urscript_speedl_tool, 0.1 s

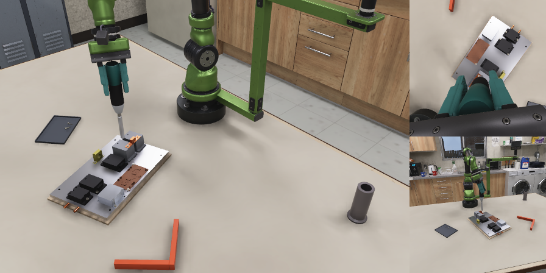R -228 506 897, 10 94 -33, -95 -1 -31, 38. Camera 757, 0 59 81, 100 0 0

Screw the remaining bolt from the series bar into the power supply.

speedl(in_tool([-0.010, -0.027, 0.003, 0.00, 0.00, 0.00]), a=5)
rq_move(255)
